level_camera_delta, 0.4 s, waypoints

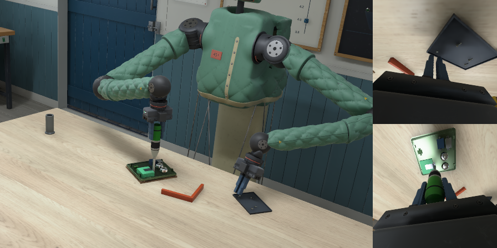R -57 710 1736, 0 100 0, 85 0 53, 36. L 289 867 1619, -33 91 -27, 64 0 -77, 8. Base. Camera 898, 3 35 94, 100 -9 0

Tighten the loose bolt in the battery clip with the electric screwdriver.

R500501500500428500490 L500501500500500500501 B500500500
